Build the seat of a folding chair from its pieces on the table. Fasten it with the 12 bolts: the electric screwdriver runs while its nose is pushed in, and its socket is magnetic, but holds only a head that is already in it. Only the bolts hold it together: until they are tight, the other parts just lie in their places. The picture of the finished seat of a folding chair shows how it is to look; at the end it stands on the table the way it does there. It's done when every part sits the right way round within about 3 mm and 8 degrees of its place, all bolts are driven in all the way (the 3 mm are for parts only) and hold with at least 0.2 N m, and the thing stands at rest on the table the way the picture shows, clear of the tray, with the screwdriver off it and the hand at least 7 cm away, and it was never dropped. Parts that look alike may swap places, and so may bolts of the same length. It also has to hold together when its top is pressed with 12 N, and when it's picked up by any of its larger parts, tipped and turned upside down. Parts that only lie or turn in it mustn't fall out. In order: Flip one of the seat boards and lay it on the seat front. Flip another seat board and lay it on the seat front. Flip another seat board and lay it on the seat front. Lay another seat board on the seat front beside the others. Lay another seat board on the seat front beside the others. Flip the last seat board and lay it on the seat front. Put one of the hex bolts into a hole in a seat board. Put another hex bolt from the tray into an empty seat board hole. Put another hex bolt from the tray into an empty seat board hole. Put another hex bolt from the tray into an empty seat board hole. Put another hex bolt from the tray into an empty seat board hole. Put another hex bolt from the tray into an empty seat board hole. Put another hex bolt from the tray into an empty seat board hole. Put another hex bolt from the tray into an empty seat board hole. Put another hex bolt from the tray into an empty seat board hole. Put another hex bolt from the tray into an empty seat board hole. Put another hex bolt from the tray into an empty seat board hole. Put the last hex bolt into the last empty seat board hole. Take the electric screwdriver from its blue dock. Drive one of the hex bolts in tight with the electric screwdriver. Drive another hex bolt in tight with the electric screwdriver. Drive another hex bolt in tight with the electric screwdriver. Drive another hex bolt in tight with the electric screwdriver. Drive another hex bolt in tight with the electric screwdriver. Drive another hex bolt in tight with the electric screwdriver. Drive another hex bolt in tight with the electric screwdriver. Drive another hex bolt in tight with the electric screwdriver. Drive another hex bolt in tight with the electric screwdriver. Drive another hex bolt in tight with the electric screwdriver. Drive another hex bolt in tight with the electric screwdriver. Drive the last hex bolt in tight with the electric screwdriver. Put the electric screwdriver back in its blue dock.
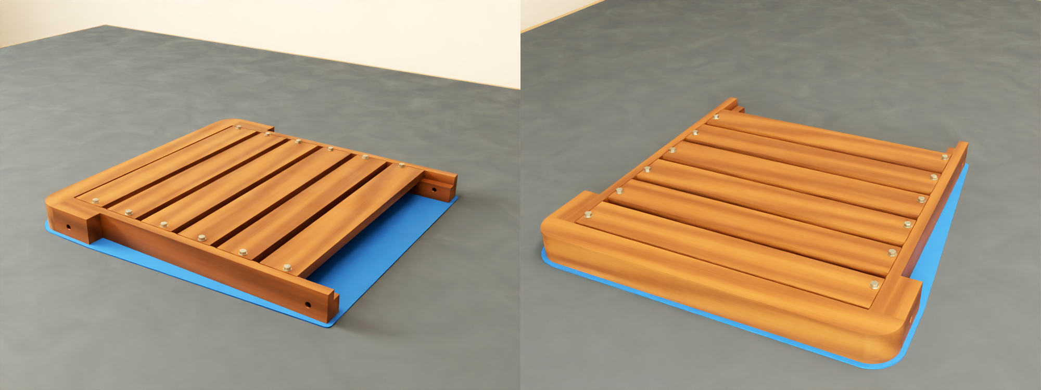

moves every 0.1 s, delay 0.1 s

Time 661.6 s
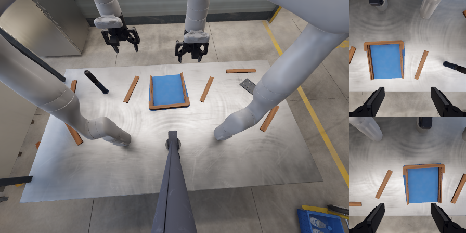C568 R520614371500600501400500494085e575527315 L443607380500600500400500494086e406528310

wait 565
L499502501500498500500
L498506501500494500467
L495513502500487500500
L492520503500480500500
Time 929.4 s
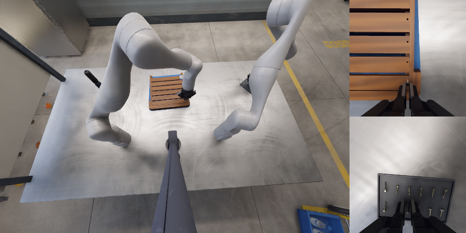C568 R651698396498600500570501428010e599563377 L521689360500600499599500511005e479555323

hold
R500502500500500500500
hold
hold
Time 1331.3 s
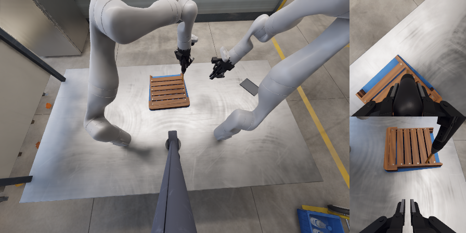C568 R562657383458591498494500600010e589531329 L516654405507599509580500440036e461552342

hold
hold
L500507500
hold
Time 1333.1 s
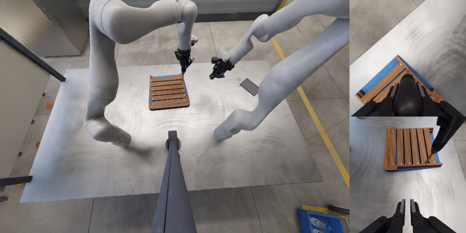C568 R562657383458591498494500600010e589531329 L516654405507599509580500440036e460552342

L499493500
L498490505
L498487516
L497489525500500501500
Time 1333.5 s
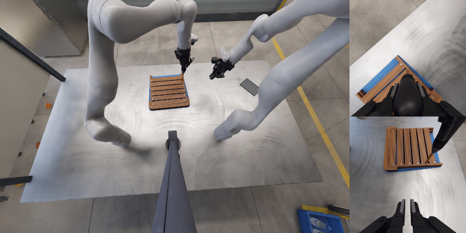C568 R562657383458591498494500600010e589531329 L516651407507599509580500439036e460553343

L497497524
L498499518
L499498510
hold
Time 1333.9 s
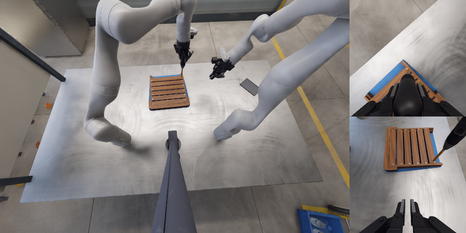C568 R562657383458591498494500600010e588531329 L514650416506599508580500439036e461557348

hold
hold
hold
hold
hold
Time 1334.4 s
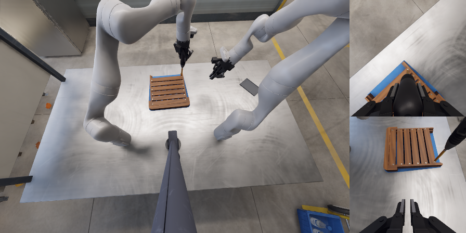C568 R562657383458591498494500600010e589531329 L514650416506599509580500439036e461557348

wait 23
L500501500500500499500
L500503500501500499500
L500505500501500499500
L501505500
L500506500
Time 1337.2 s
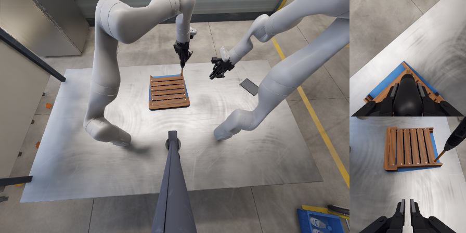C568 R562657383458591498494500600010e589531329 L515651416508599510579500439036e460556348

L500507500
L500508500
hold
L499508499
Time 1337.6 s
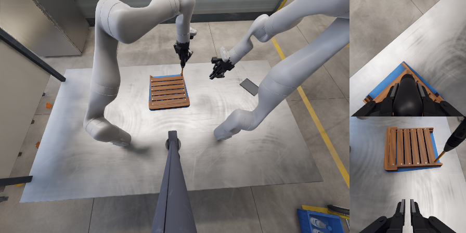C568 R562657383458591498494500600010e589531329 L515652416508599510579499439036e460557348

L498509500
L498509501
L498509501
L498510501
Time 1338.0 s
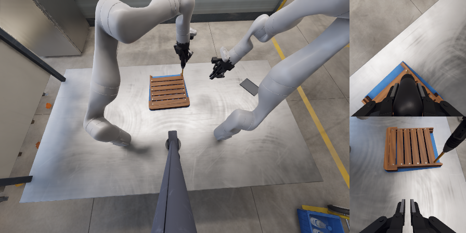C568 R562657383458591498494500600010e589531329 L515652415508599509579499439036e460557349

hold
hold
hold
hold
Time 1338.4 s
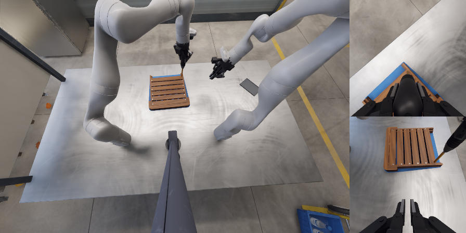C568 R562657383458591498494500600010e589531329 L515653416508599510580500439036e460556348

hold
hold
hold
L499508498
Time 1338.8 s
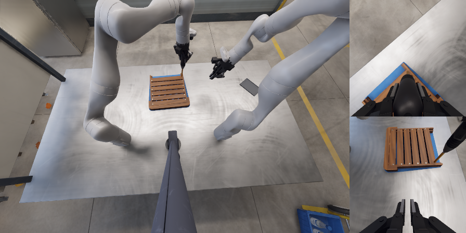C568 R562657383458591498494500600010e589531329 L515653416508599511580500439036e460556348

hold
hold
hold
L499508499
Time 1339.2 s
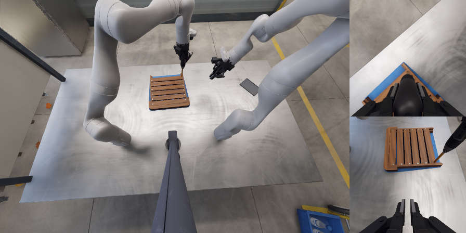C568 R562657383458591498494500600010e589531329 L515653416508599511580500439036e460556348

hold
hold
L499508498
hold
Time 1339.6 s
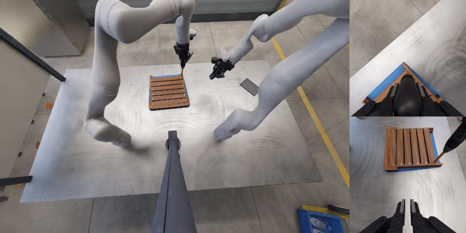C568 R562657383458591498494500600010e589531329 L515653416508599510580500439036e460557348

L499508498
hold
hold
hold
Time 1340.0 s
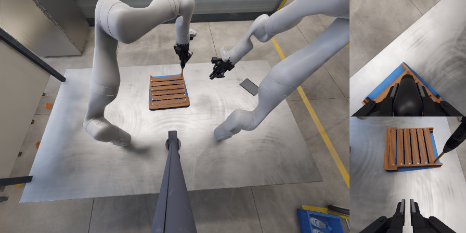C568 R562657383458591498494500600010e589531329 L515653416508599511580500439036e460556348

L500508498
hold
hold
L499508498
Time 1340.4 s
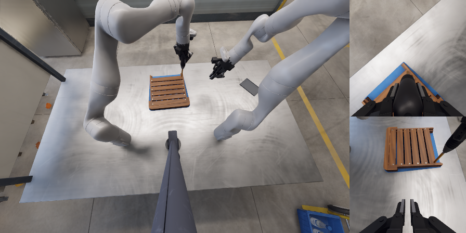C568 R562657383458591498494500600010e589531329 L515653416508599511580500439036e460557348

hold
hold
hold
hold
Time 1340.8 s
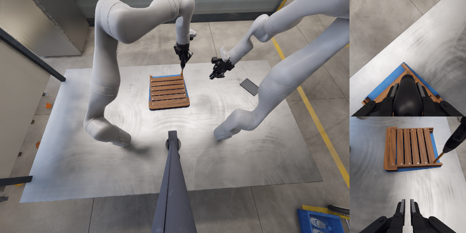C568 R562657383458591498494500600010e589531329 L515654416508599511580500439036e460557348

hold
hold
L499508498
L499508499
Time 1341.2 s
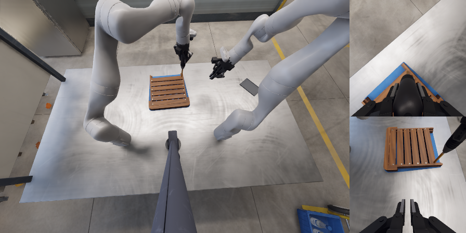C568 R562657383458591498494500600010e589531329 L515654416508599511580500439036e460557348

hold
hold
hold
L499508499
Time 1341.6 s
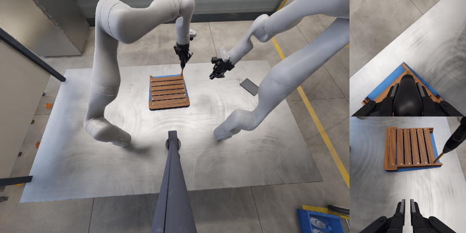C568 R562657383458591498494500600010e589531329 L515654416508599511580500439036e460557348

hold
hold
L499508498
hold
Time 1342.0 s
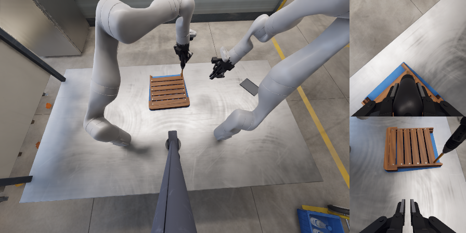C568 R562657383458591498494500600010e589531329 L515654416508599510580500439036e460557348

hold
hold
hold
hold
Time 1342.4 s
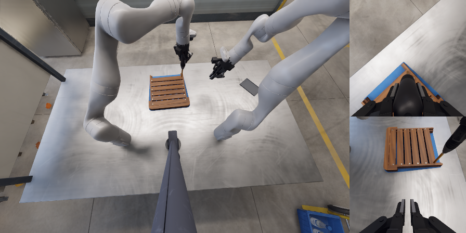C568 R562657383458591498494500600010e589531329 L515654416508599511580500439036e460557348

hold
hold
hold
hold
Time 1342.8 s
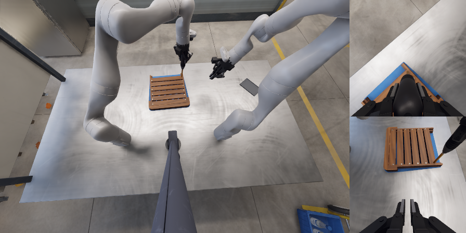C568 R562657383458591498494500600010e589531329 L515654416508599510580500440036e460557348

hold
hold
hold
hold
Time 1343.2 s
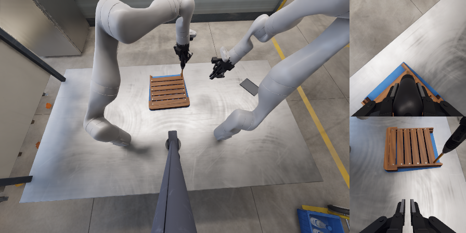C568 R562657383458591498494500600010e589531329 L515654416508599510580500439036e460557348

hold
hold
hold
hold
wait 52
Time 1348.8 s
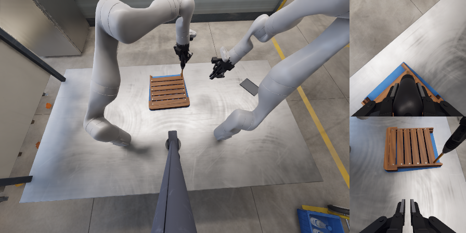C568 R562657383458591498494500600010e589531329 L515654416508599510580500439036e460557348

L499505499
L499501499
L498495498
L493491497
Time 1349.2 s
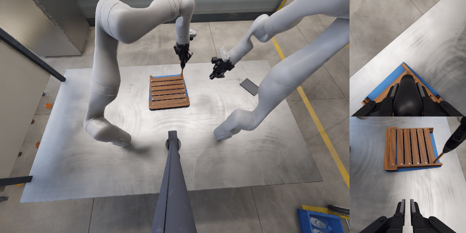C568 R562657383458591498494500600010e589531329 L515653416508599510579500439036e460556348

L483485495
L470483494
L460487493
L453491491
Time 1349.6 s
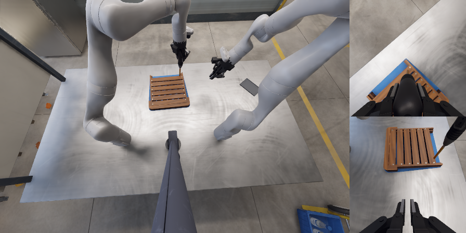C568 R562657383458591498494500600010e589531329 L506649414508599510579500439036e453550344

L449489490
L448488489
L448490488
L448489489
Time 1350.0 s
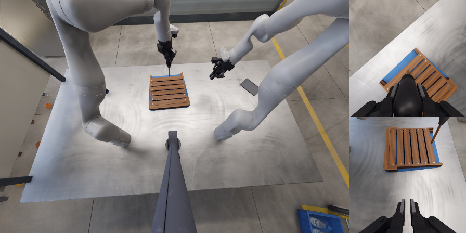C568 R562657383458591498494500600010e589531329 L484645409508599510579500439036e438540336

L447491489
L446492489
L446492489
L446491489
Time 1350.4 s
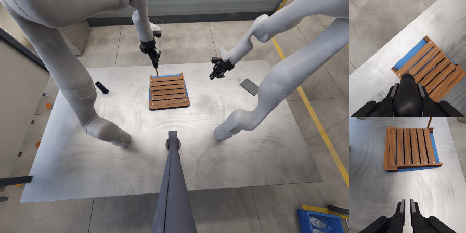C568 R562657383458591498494500600010e589531329 L462642405508599510579500439036e427534327

L446490489
L447491489
L448491490
L448493491
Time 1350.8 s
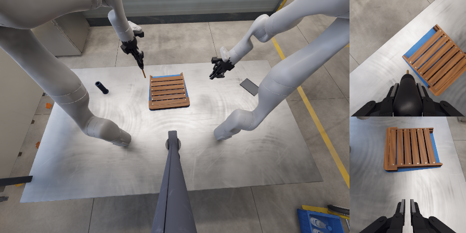C568 R562657383458591498494500600010e589531329 L439638400508599510579500439036e418530319

L447492490
L447491490
L448490489
L449490489
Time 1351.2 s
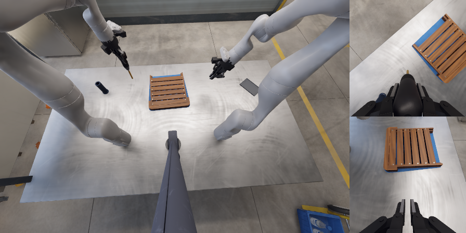C568 R562657383458591498494500600010e589531329 L416635396508599510579499439036e413529313

L448490488
L448489488
L448490488
L448492488
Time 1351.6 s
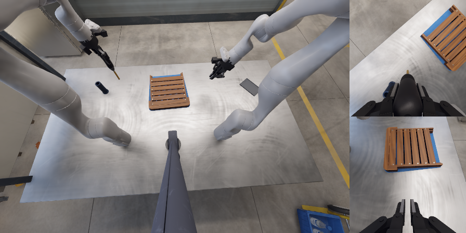C568 R562657383458591498494500600010e589531329 L397631391508599510579499439036e410528311

L447493488
L448494489e492502507
L452498491
L461507493
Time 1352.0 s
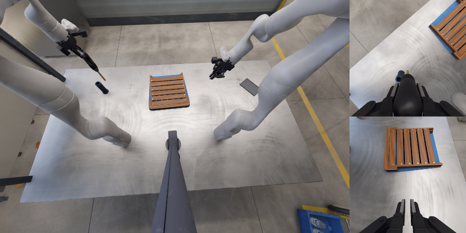C568 R562657383458591498495500600010e589531329 L372628386509599510579499439036e405529313

L472521495
L484532498
L494539499
L499540499
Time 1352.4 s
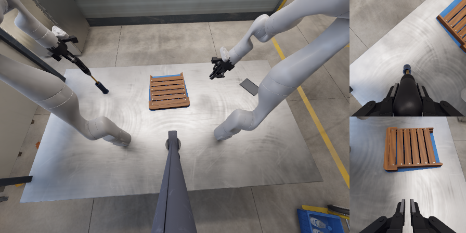C568 R562657383458591498494500600010e589531329 L362639384509599510579499439036e400531319

L501536499
L500529500
L501519500
L501513499
